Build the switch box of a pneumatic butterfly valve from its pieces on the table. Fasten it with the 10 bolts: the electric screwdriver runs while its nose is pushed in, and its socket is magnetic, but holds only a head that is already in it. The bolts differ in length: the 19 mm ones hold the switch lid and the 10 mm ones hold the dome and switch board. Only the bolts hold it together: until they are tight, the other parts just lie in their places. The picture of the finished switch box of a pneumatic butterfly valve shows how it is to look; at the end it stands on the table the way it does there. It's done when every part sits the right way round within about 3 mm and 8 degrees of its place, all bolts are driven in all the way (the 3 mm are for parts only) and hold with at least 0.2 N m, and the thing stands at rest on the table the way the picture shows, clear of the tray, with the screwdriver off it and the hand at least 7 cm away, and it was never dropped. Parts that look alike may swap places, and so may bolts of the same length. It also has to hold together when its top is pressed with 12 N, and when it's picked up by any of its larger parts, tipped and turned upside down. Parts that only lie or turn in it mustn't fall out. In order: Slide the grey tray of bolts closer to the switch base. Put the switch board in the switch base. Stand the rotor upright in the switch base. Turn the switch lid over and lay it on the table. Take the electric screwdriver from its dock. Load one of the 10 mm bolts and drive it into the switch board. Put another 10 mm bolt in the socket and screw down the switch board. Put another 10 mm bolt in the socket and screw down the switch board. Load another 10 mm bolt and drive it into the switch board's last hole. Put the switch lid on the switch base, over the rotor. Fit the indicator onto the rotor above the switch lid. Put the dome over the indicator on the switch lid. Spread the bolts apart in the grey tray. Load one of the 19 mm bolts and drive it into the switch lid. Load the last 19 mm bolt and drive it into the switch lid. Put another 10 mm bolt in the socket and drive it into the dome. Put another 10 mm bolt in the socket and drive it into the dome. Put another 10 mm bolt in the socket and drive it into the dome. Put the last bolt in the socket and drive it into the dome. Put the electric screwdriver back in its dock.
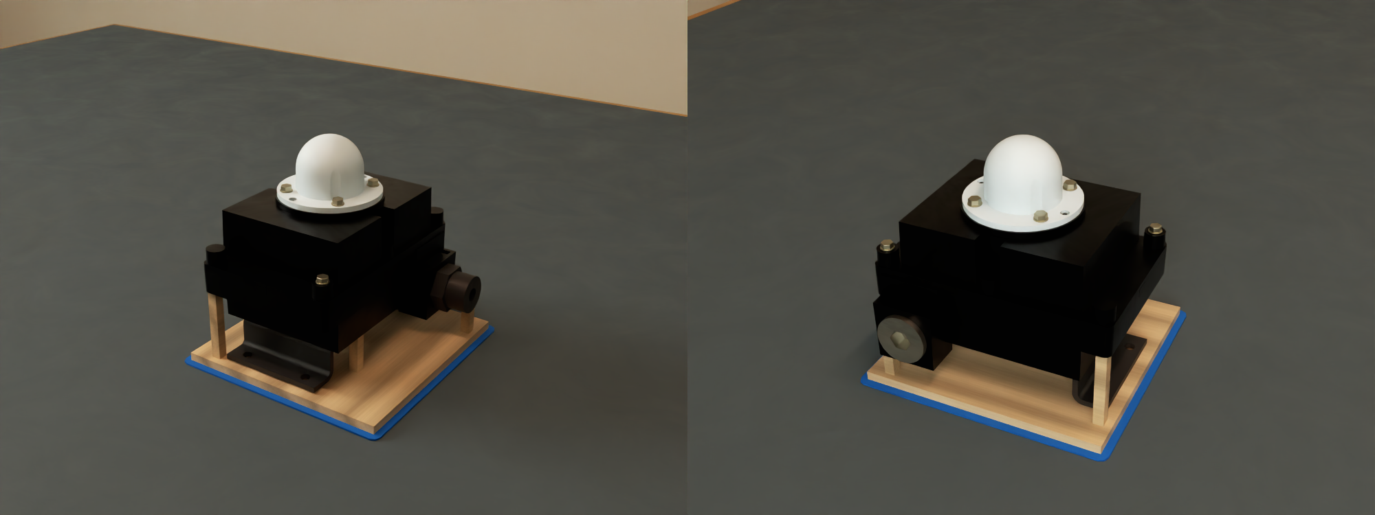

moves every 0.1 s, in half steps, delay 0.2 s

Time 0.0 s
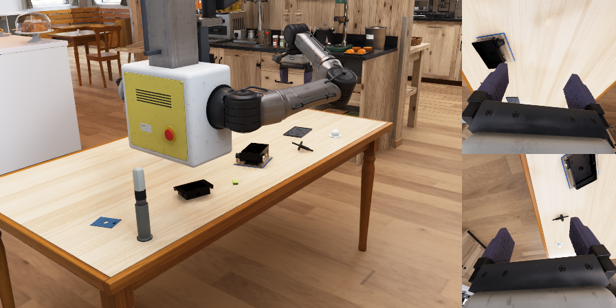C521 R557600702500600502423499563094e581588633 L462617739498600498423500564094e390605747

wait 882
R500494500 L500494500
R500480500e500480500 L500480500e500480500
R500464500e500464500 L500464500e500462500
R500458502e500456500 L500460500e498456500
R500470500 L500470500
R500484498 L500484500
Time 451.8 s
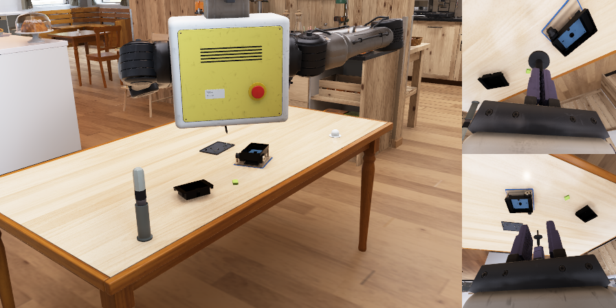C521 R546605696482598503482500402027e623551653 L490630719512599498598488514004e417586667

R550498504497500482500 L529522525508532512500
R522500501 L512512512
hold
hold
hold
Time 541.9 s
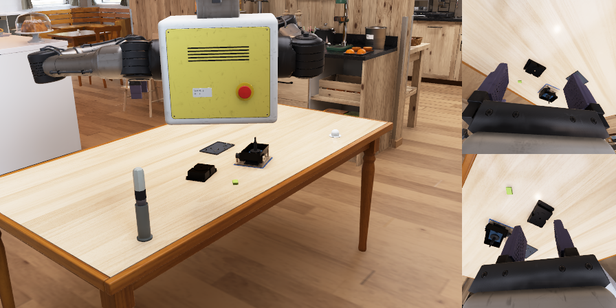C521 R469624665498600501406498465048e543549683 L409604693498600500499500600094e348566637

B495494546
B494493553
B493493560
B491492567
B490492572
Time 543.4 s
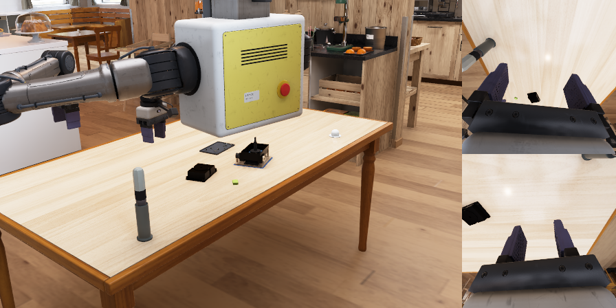C521 R431624615498600499457498410048e471549679 L369604593498600499430500571094e364566510

B486499577
B487500572
B489501566
B490501559
B492501552
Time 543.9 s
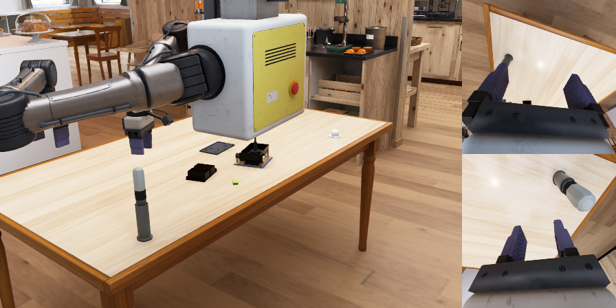C521 R427624589498600499482498402048e448549662 L372604552499600498414500550094e390566470

B493501545
B494501537
B495501528
B497501520
B499501511
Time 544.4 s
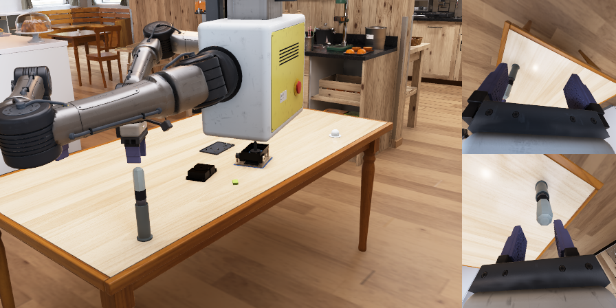C521 R427624574499600498497498400048e437549649 L379604529499600498407500537094e408566451

hold
hold
hold
hold
hold
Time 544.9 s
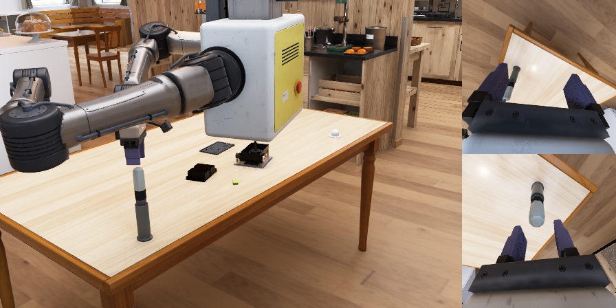C521 R426624573499600498499498400048e435549647 L379604526499600498406500535094e410566449

hold
hold
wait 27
R500502500500502500500
R502508502500512500500
R504516502500522500500
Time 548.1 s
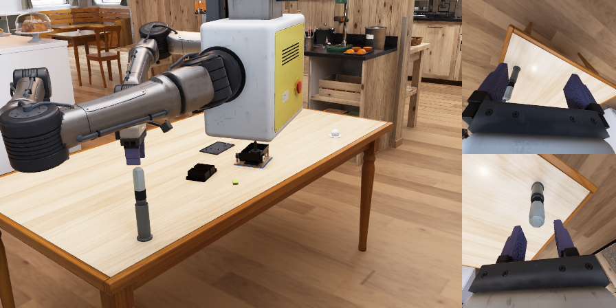C521 R426624573499600498499498400048e435549647 L379604526499600498406500535094e410566449

R506530504500530500500
R504542502500532500500
R502552502500524500500
R500556500500512500500
R500556500
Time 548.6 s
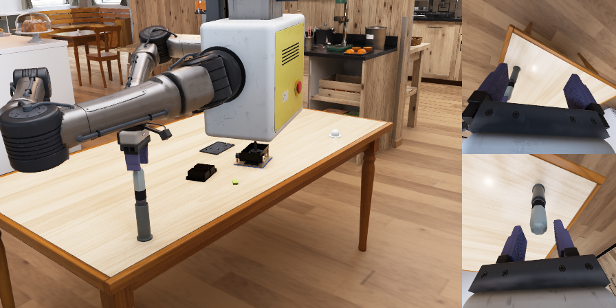C521 R428630573498600499480498402048e435554648 L379604526499600498406500535094e410566449

R500550500e498528490
R498538502
R498522502
hold
hold
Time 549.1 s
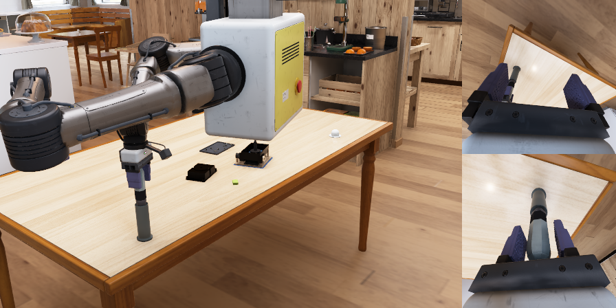C521 R428643573498600499475499403048e435562646 L379604526499600498406500535094e410565449

R500500500500500500460
R498500500500500500460
R500500500500500500460
hold
R500500500500500500460
hold
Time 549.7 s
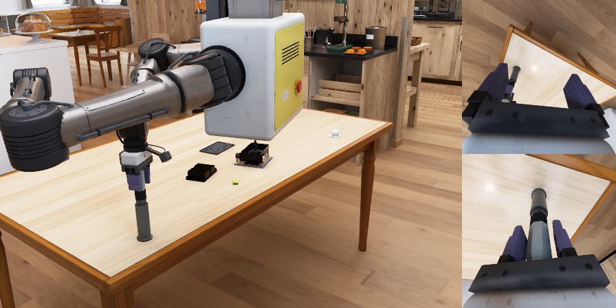C521 R427644573498600499475498403040e435563646 L379604526499600498406500535094e410565449

hold
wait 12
R500498500
R500486500
R500468500
R500444500
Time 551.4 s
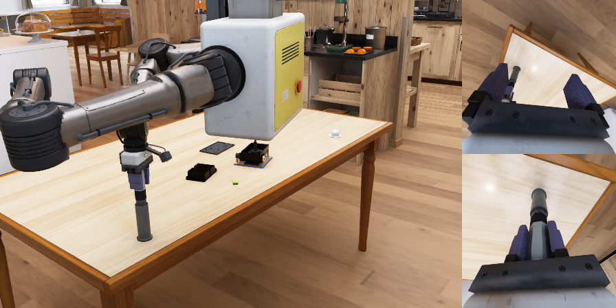C521 R428643573498600499475498403031e435562646 L379604526499600498406500535094e410565449

R500426502
R498416500e504442510
R498416500
R498420498
R500422500
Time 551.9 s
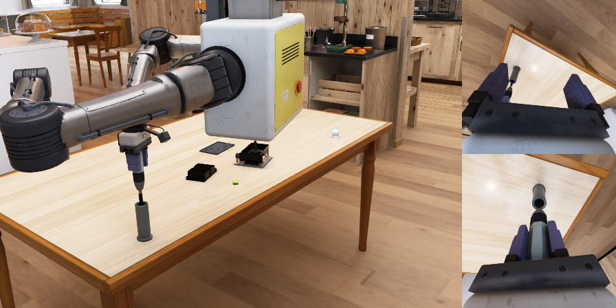C521 R428626573498600499475498403031e436551648 L379605526499600498406500535094e410566449

R500436500
R500452500
R500472498
hold
hold
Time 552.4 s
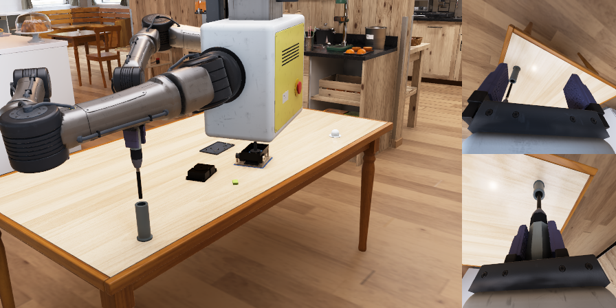C521 R428611573498600499475498403031e437542650 L379604526499600498406500535094e410566449

hold
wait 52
R500498504 L500504504
R501496518 L500512514
R505490538e515486534 L497528530
R510484568 L494548554500502500500
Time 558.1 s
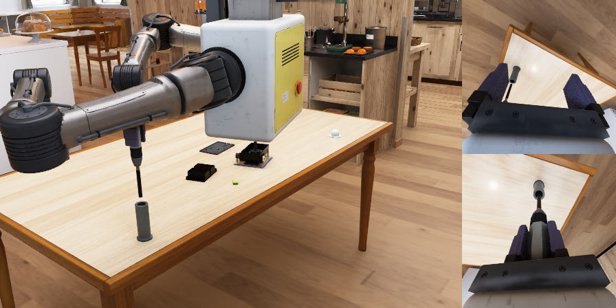C521 R428611574498600499475498403031e438542651 L379605527499600498406500535094e410566450

R515478593 L494564572
R517478609 L493574582500502500500
R519476611e567480598 L491576586500502500500
R517476611 L489578584
R517476611 L489580582500502502500
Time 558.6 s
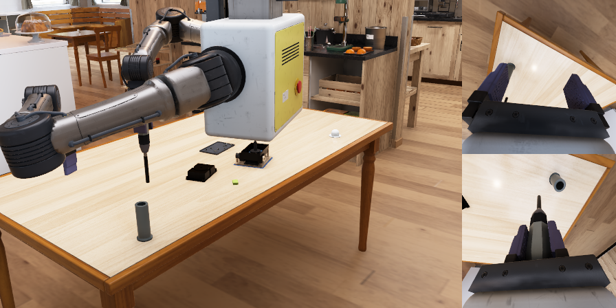C521 R431607594498600499475498403031e446539667 L378619542499600498407500536094e403573461

R517478609 L491580582
R517480607e590492579 L491580584502504500500
R515480607 L491580582
R515478609 L491580580e491538584
R517478611 L491580580500502502500
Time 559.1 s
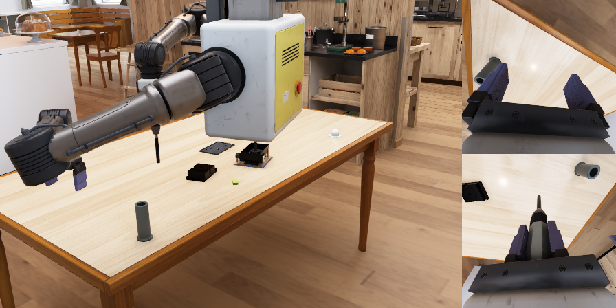C521 R435602622498600499475498403031e467536690 L376640564500600498408500538094e396586481

R517478609 L491580580
R515478607 L491578580500502500500
R515478607e595506535 L494568574500502500500
R515480609 L494550556
R517480607 L495530536502502502500
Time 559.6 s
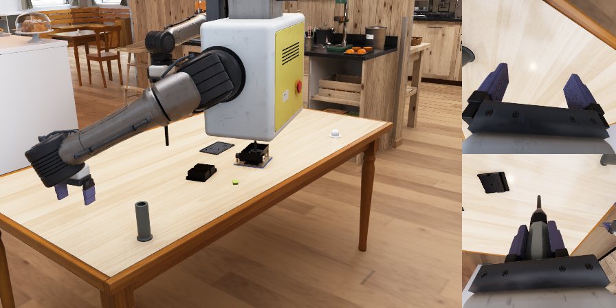C521 R440597650498600499475498403031e493538705 L374660584500600498408501540094e396596503

R517478603 L496512514
R513478590
R508484568
R505492542e526500503
R501496520
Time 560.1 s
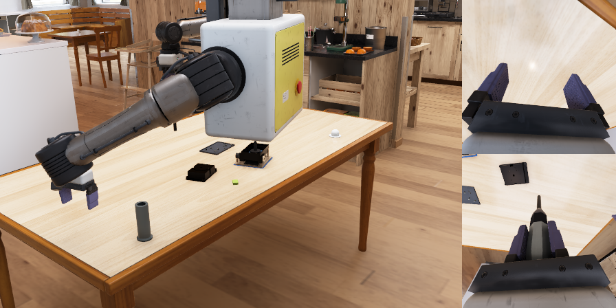C521 R444592675498600499475498403031e515541711 L373666590499600498409500541094e397600513

hold
hold
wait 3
B501500498
B502499493
B504498486
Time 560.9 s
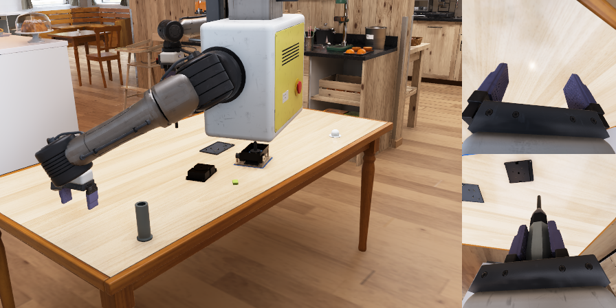C521 R444591679498600499475499403031e518542711 L373666590499600498409500541094e397600513

B507498480
B509498474
B512497468
B514496461
B517495456
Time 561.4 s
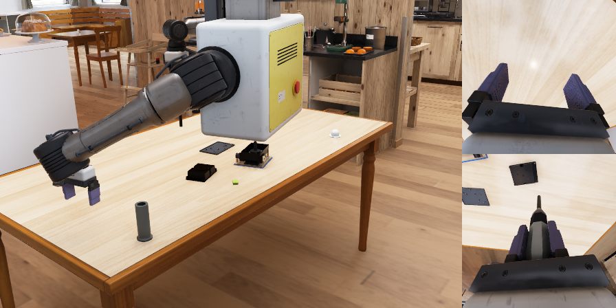C521 R449591684498600499470499405031e524542713 L373666599499600498411500546094e393600520

B519496451
B523496445
B526496440
B529497436
B532499431
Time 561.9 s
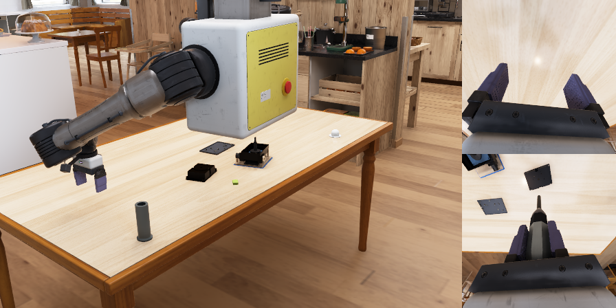C521 R462591698498600499455499411031e541542714 L374666627498600498420500559094e381600546

B535500427
B538501423
B540503420
B543506417
B545510415
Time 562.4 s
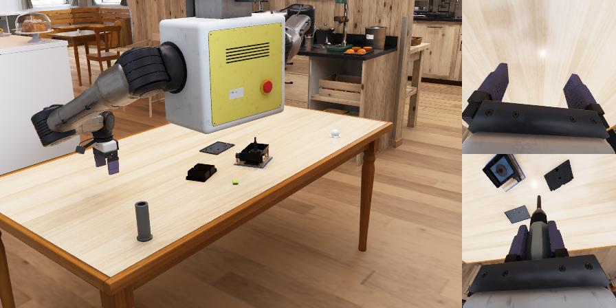C521 R485591717498600500432499427031e567542710 L380666672498600499439500579094e364600598

R498498500 B547513412
B547516411
L502500502500500500500 B547519410
B546522410
B545526409
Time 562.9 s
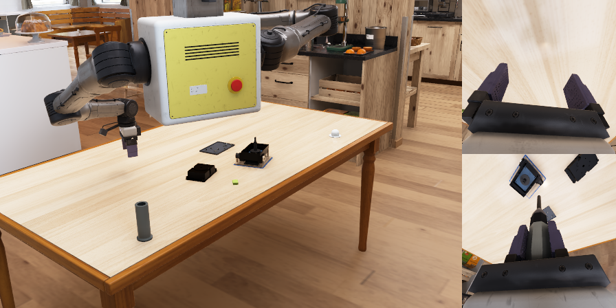C521 R506591727498600501415499448031e581542699 L393666713498600500463500593094e356600640

B543529408
B541531409
B538532411
B534534413
B531535414
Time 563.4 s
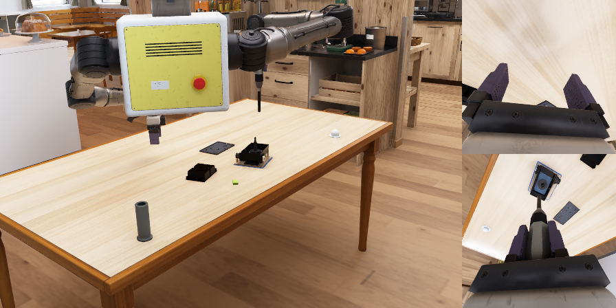C521 R528591725498600501402499481031e588542670 L417666752498600500498500600094e358600701

B528535416
B524534419
B520533423
B517532426
B514530431
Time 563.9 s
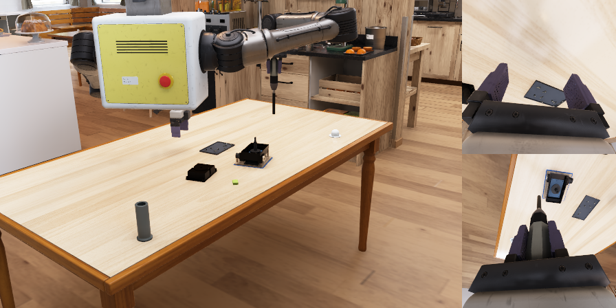C521 R539591714499600502400499508031e583542647 L439666769498600501524500597094e367600732

B511528435
B508525440
B507523444
B505520449
B504518455
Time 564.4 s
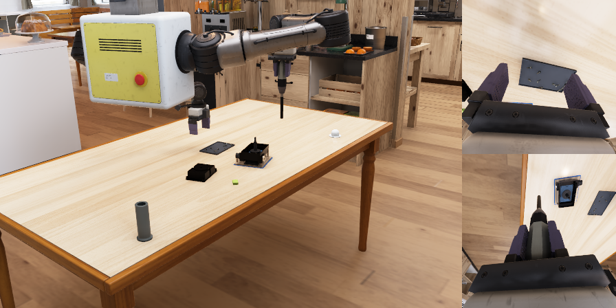C521 R544591697499600502405499532031e571541621 L461666774498600501547500588094e382600755

B503515461
B502513467
B501510473
B500507479
B500505485
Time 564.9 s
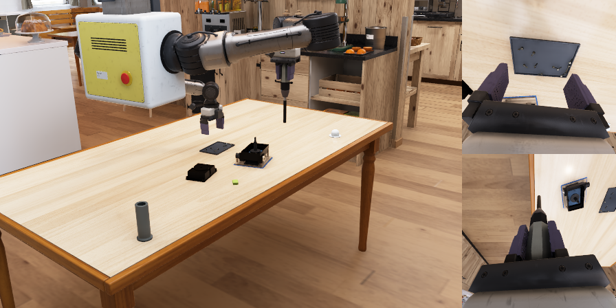C521 R545591683499600502411499546031e560542604 L475666772498600502560500580094e394600766

B500503491
hold
hold
hold
hold
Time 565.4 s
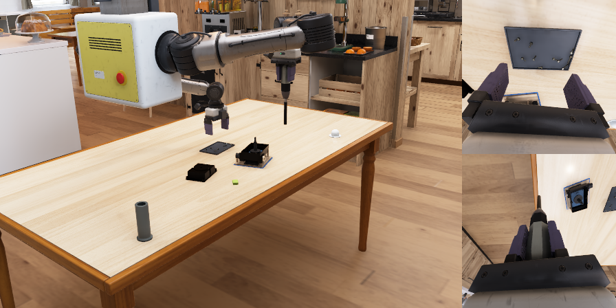C521 R545591678499600502414499550031e556541598 L479666770498600502564500577094e398600768

hold
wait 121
L500502500500498500460
L502506494500486498460
L502512488498470496460
L505522478496446492500
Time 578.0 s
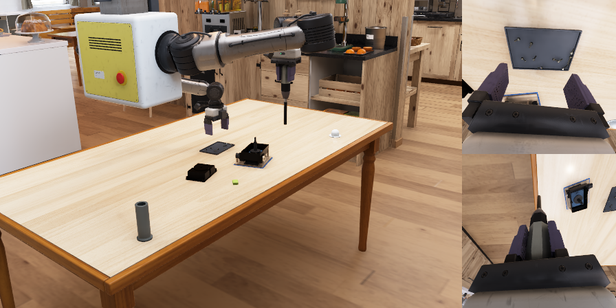C521 R545591678500600502414499550031e556541598 L479666770499600502561499579094e397600768

L505530472496428490500
L503534468496418488460
L503532468496422488460
L503524476498438490460
L503516484498460494460
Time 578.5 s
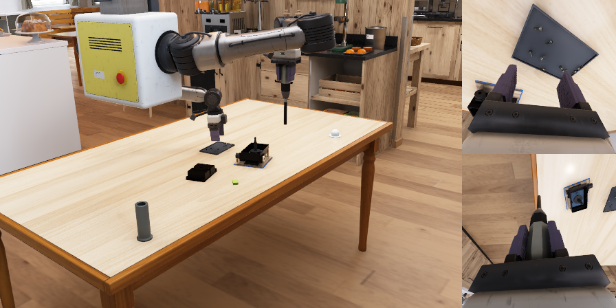C521 R545591678499600502414499550031e556541598 L478672765506600500512499599064e395607764

L502506494500480496460
L500504500500494500468
hold
hold
L502498500
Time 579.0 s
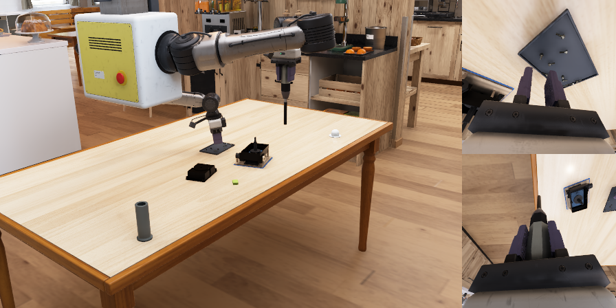C521 R545591678499600502414499550031e556541598 L478676762509600501487500599015e393613761

hold
hold
L500500500
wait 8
L500500500500500498503
L500510500500498496500
L500522500500494492500
L500534502502492486500
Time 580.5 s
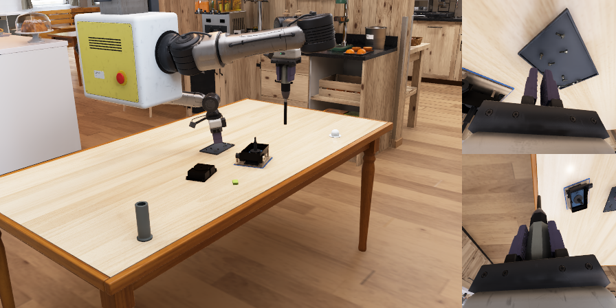C521 R545591678500600502414499550031e556541598 L478676762511599501487500599010e392613761

L498538502503492484500e480516491
L498530502
L500518502500498494500
L504510500
L500510498
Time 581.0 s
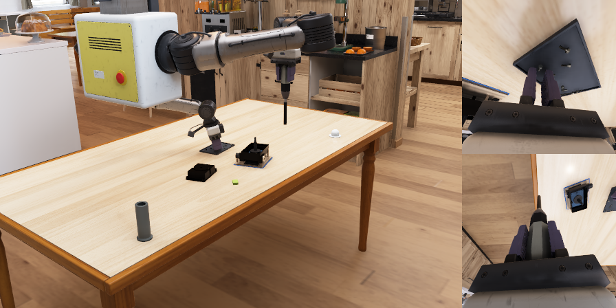C521 R545591678499600502414499550031e556541598 L478683763519598503482500598013e389616759

L500506498
L500504500
hold
L500502500500500500487
L500500500
hold
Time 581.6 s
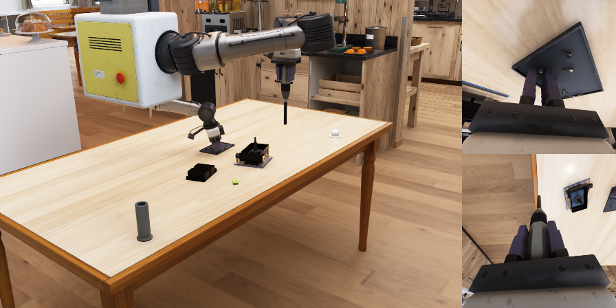C521 R545591678500600502414499550031e556541598 L478685762520598503482501598013e389617759

hold
hold
hold
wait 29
L500494500
L500488500500506500500
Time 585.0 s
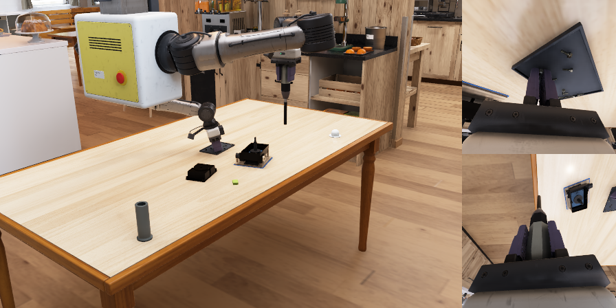C521 R545591678500600502414499550031e556541598 L478685762520598503482501598006e389617759

L500486498500520500500
L500488496500536500500
L498494492500552500500
L498500490500556500500
L498508494500540500500
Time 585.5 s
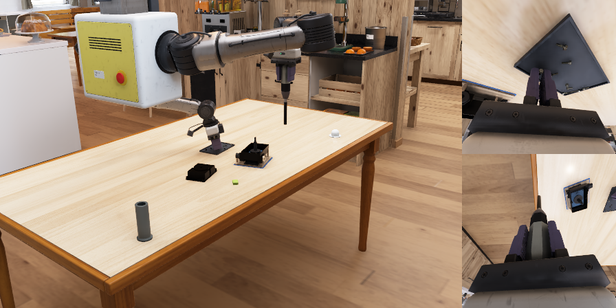C521 R545591678500600502414499550031e556541598 L478682762520598500500500600006e388615760

L498510496500522500500
L498512498
L500508498500502500514
L502504500500500500504
L502500500
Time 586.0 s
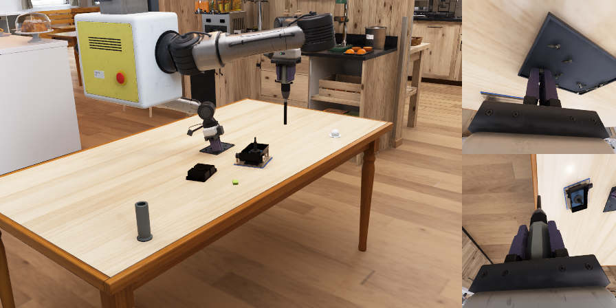C521 R545591678500600502414499550031e556541598 L478685760520598495525500597006e389614761

L502494500
L502484498500500502500
L504468500502500508500
L504460500504500512500
L504464500504500514500
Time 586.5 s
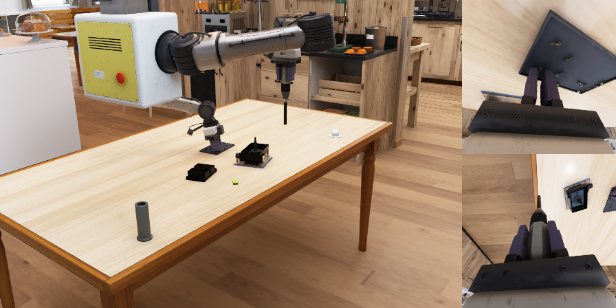C521 R545591678499600502414499550031e556541598 L478682760517598495525501597010e390613762

L502474500504500512500
L502486500
hold
hold
hold
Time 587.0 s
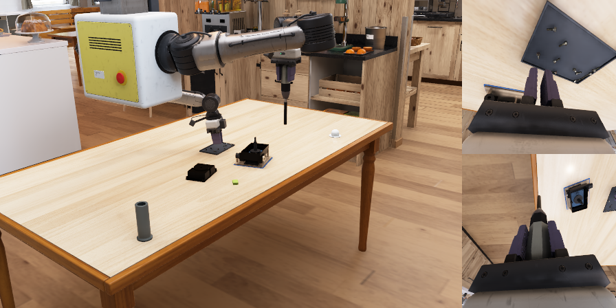C521 R545591678500600502414499550031e556541598 L479676760510599497525500597010e393610763

hold
L500500500
hold
hold
hold
hold
hold
L500500500
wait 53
L500502500
L502512500500492498500
L504524498500482496500
L506534498498472494500
L506538500498470494500e498520486
L504530502500478496500
